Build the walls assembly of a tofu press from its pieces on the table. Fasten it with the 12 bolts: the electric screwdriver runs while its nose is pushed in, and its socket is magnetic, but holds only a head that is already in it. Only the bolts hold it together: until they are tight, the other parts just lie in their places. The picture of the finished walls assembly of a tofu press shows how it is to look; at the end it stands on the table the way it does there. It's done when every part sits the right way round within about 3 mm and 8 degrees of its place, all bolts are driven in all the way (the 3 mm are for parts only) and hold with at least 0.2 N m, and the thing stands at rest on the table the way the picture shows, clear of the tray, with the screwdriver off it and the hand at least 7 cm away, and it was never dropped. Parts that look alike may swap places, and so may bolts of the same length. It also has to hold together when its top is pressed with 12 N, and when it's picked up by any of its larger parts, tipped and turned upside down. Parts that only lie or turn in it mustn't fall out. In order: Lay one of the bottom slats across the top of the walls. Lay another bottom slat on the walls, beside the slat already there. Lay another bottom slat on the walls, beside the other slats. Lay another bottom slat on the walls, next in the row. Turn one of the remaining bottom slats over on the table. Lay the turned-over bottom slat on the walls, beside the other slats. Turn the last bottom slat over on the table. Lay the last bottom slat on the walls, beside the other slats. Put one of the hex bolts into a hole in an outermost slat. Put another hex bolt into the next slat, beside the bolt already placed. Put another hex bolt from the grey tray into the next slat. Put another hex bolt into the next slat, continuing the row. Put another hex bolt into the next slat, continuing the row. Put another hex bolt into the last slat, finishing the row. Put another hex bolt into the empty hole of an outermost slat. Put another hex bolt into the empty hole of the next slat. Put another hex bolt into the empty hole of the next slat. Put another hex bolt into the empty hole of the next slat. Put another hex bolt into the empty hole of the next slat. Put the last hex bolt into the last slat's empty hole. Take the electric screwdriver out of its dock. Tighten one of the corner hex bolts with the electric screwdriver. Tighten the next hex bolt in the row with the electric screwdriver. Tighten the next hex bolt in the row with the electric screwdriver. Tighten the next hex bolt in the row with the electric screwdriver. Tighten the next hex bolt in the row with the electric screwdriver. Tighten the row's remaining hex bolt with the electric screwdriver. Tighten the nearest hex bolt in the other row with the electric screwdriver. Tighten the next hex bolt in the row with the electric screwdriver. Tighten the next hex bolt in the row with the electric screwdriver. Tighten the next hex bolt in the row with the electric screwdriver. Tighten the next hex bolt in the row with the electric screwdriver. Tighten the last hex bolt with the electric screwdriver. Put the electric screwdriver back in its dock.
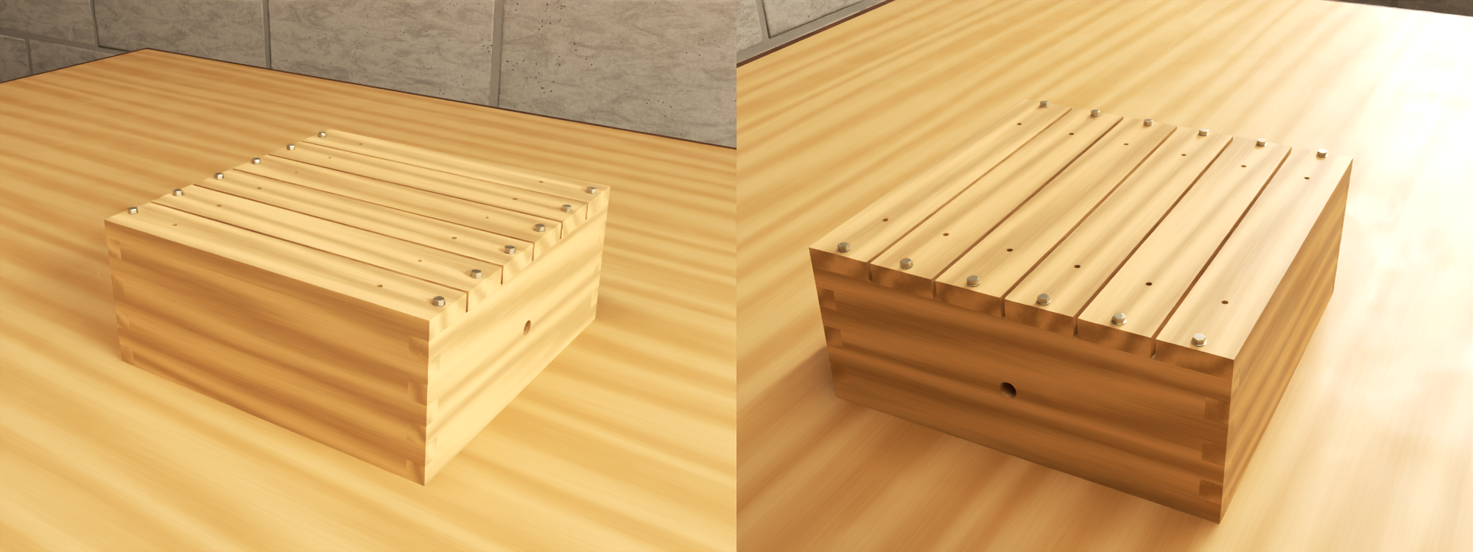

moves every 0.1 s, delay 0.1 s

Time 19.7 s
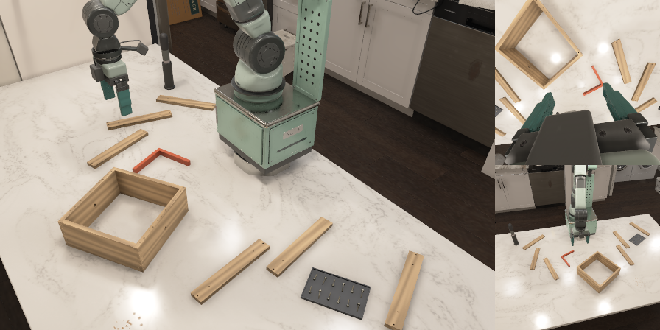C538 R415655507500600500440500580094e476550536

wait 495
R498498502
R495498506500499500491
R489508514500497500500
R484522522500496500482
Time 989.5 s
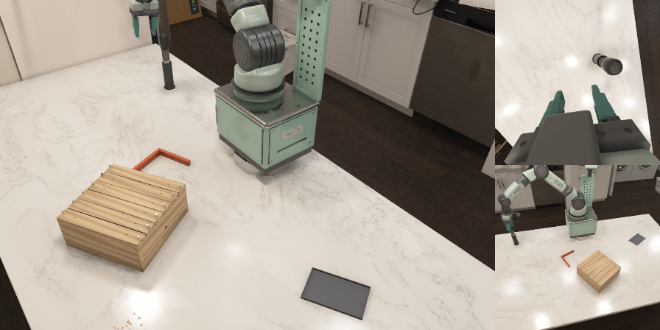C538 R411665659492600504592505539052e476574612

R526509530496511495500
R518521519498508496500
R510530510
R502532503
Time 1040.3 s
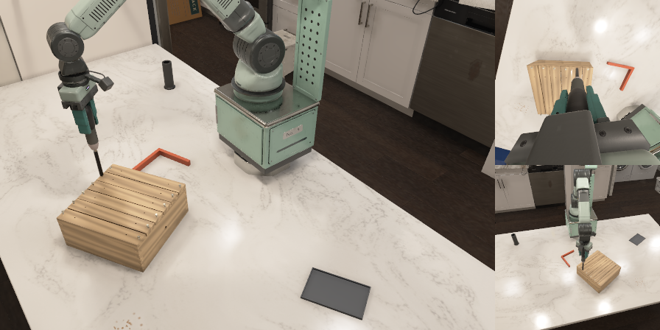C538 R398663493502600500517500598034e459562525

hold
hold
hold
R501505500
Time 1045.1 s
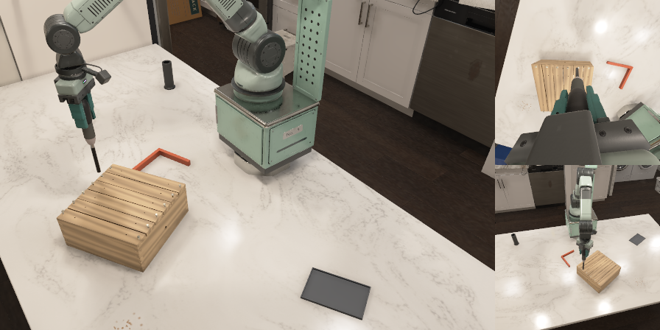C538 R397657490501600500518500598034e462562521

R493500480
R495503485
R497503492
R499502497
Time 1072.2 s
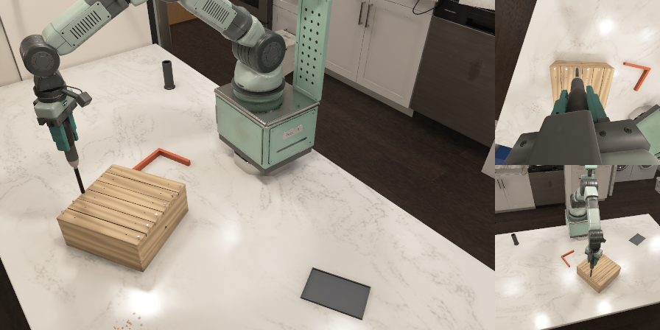C538 R390663475502600500517500598034e455572511

hold
hold
hold
hold
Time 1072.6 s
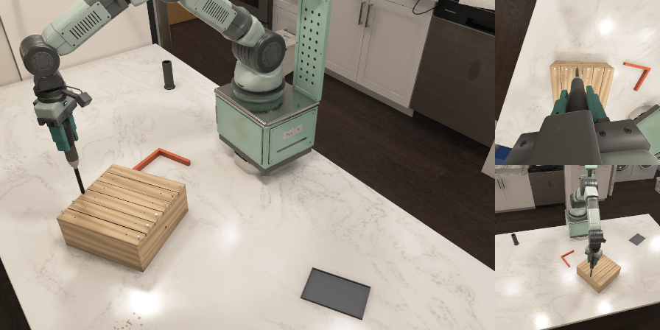C538 R390663475502600500517500598034e455572511

hold
R500506500
hold
hold
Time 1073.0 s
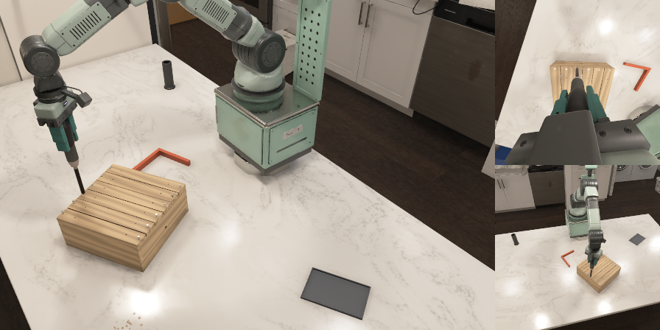C538 R390663475502600500517500598034e455572511

hold
hold
hold
hold
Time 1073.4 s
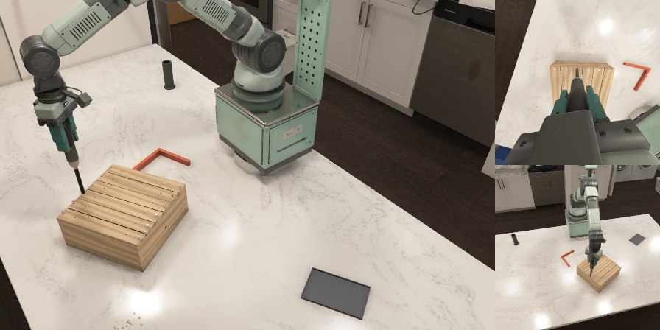C538 R390663475502600500517500598034e455573511

hold
hold
R500505501
hold
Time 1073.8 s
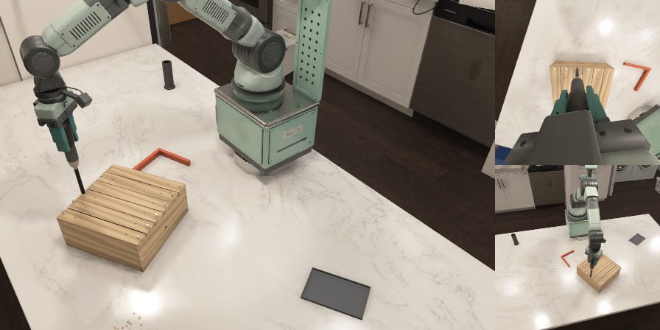C538 R390663475502600500517500598034e455573511

R500505500
R500505500
hold
hold
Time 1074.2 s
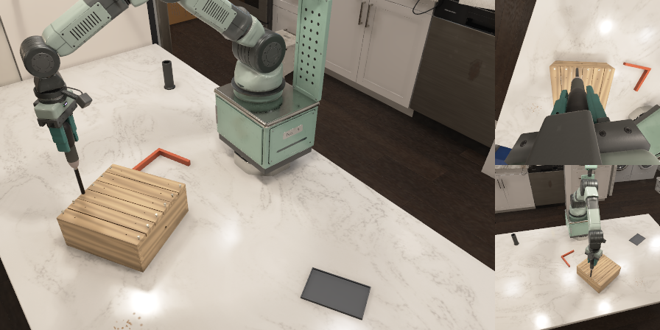C538 R390663475502600500517500598034e455573511

R500506500
hold
R500505500
hold
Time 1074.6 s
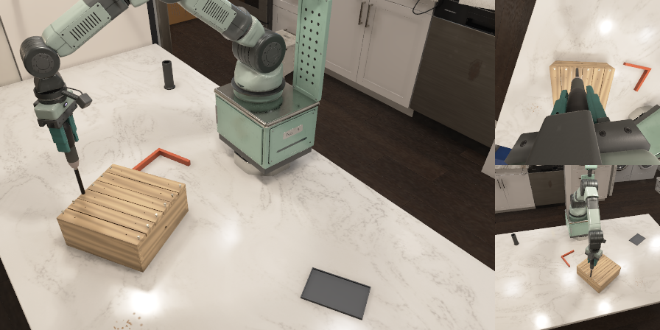C538 R390663475502600500517500598034e455573511

hold
hold
R500505501
hold
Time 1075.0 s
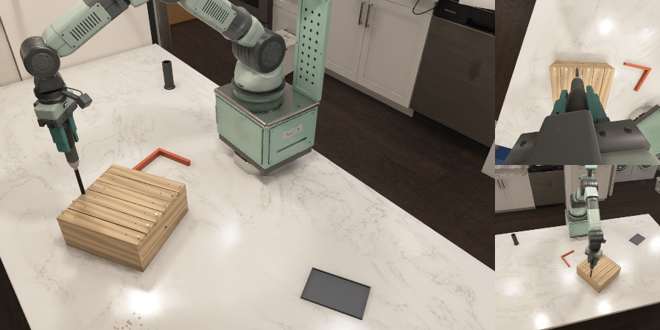C538 R390663475502600500517500598034e455573511

hold
R500505500
hold
hold
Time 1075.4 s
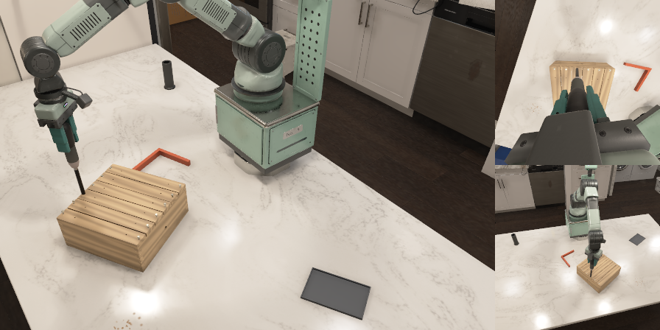C538 R390663475502600500517500598034e455573511

hold
R500506500
hold
hold
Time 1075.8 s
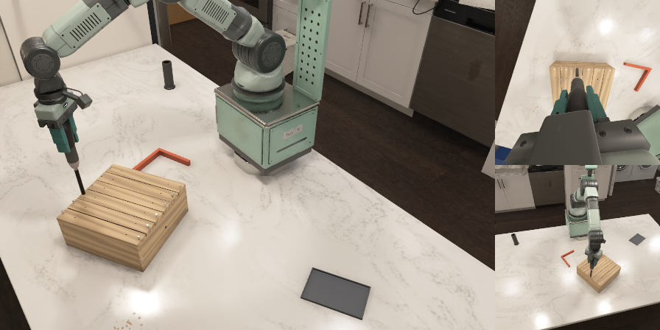C538 R390664475502600500517500598034e454573511

R500505501
hold
hold
hold
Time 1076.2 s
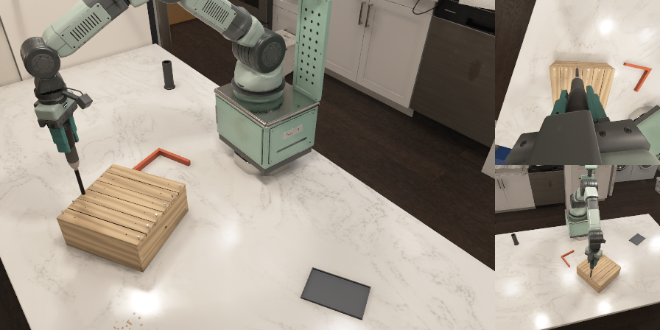C538 R390664475502600500517500598034e455573511

hold
hold
hold
hold
hold
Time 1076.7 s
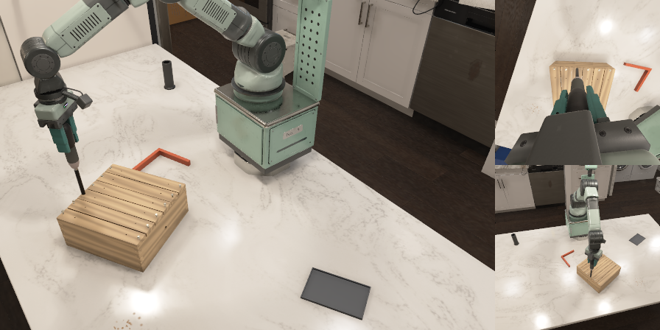C538 R390664475502600500517500598034e455573511

hold
hold
hold
hold
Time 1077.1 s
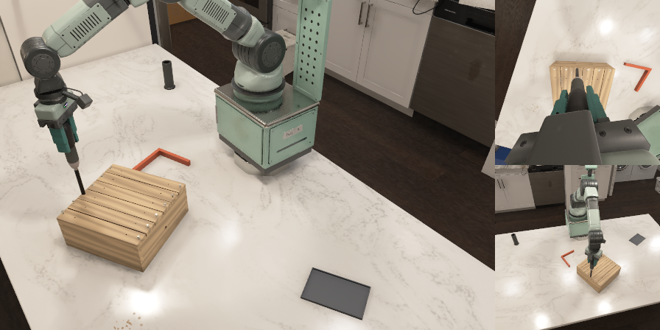C538 R390664475502600500517500598034e455573511

hold
hold
hold
hold
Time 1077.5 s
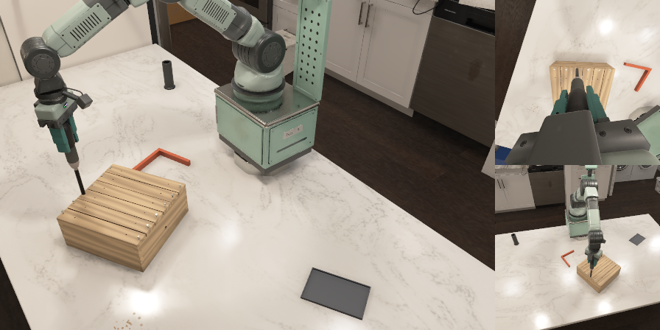C538 R390664475502600500517500598034e455573511

hold
hold
hold
hold
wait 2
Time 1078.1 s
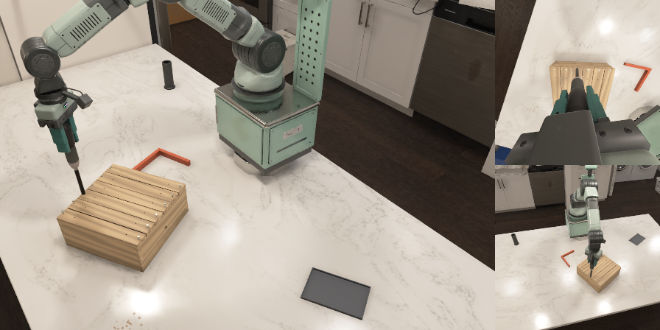C538 R390664475502600500517500598034e455573511

hold
hold
hold
hold
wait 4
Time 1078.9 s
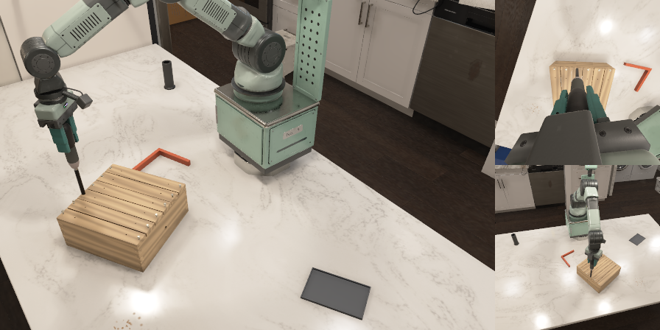C538 R390664475502600500517500598034e455573511

hold
hold
hold
hold
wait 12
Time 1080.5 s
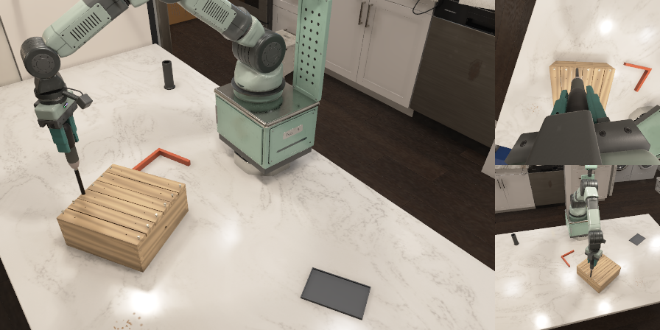C538 R390664475502600500517500598034e455573511

R501503500
R501493500
R501484499
R499485495
R496491489
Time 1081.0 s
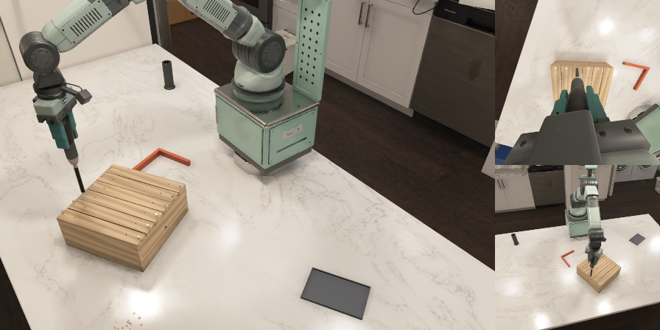C538 R390660474501600499518500598034e456572512

R493496482
R492498479
R494501483
R496503489
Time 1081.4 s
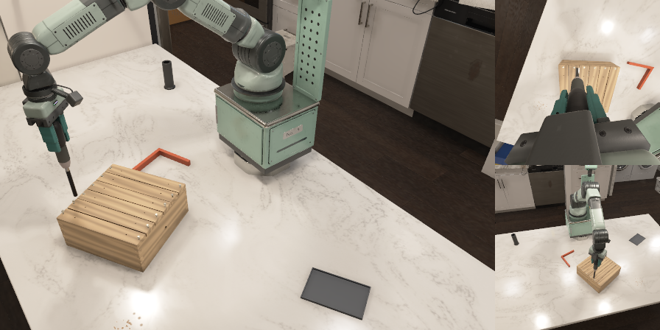C538 R387658467501600500517500598034e454576508

R498502495
hold
hold
hold
hold
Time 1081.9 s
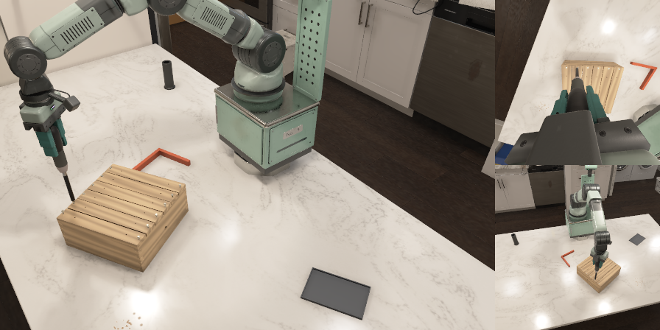C538 R387659465501600499517500598034e452578507

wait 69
R500499501
R499500502
R499502502
R499504501
R500505500
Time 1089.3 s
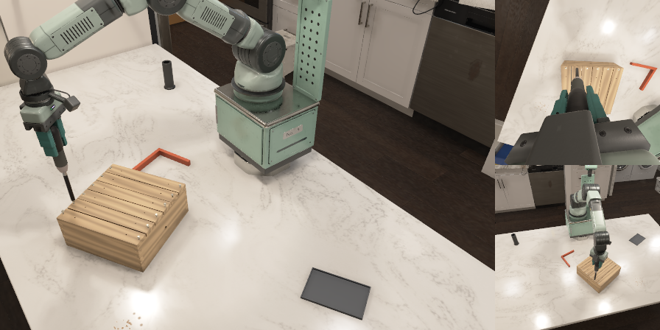C538 R386660466501600499517500598034e452578507

R500505500
R500506500
hold
hold
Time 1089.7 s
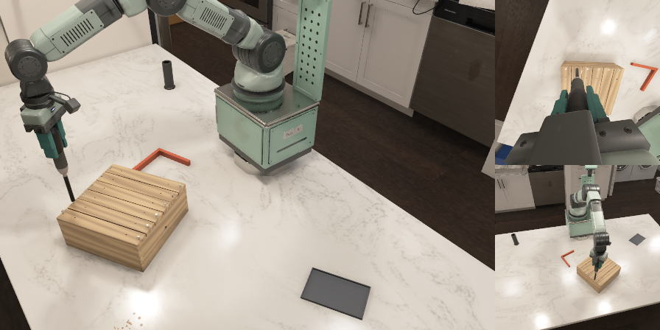C538 R386661466501600499517500598034e452578507

R501505500
hold
R501506500
R500505501
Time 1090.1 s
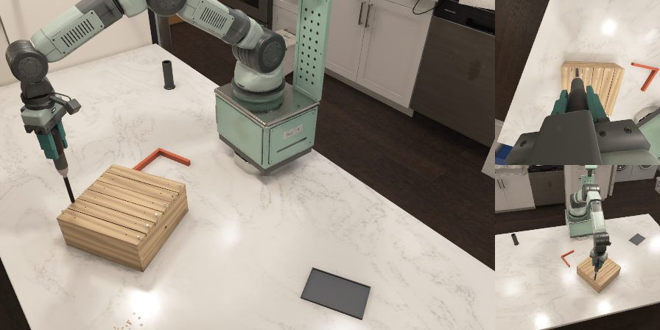C538 R386662466501600499517501598034e452578507

R500506501
hold
R500506500
R500506500
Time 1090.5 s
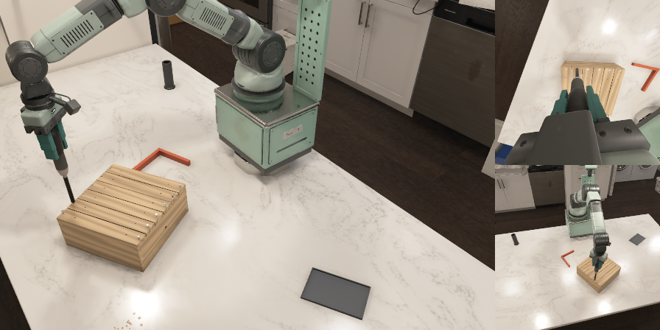C538 R386662466501600499517501598034e452579507

R500506499
hold
hold
hold
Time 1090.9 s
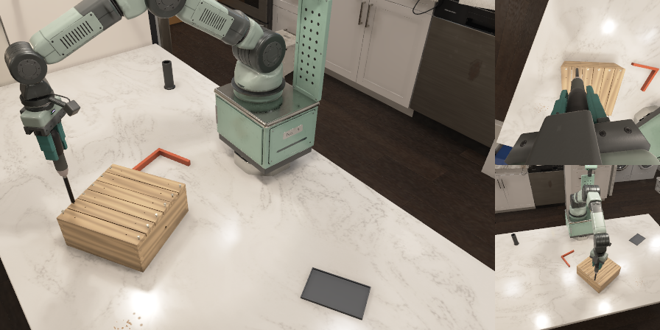C538 R386662465501600500517500598034e451579506

hold
hold
hold
hold
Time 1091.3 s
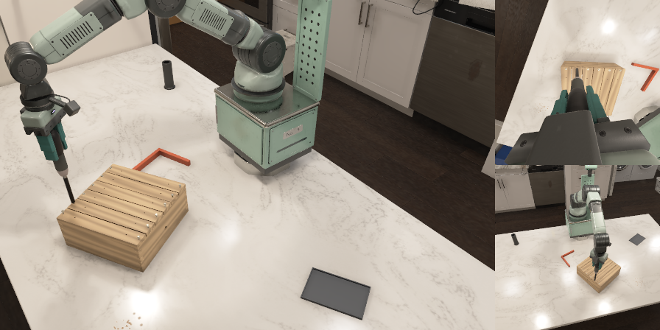C538 R386662465501600500517500598034e451579506

hold
R500506500
hold
hold
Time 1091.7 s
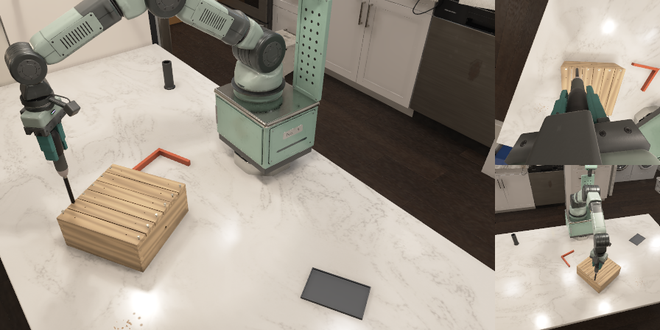C538 R386663465501600500517500598034e451579506

hold
hold
hold
hold
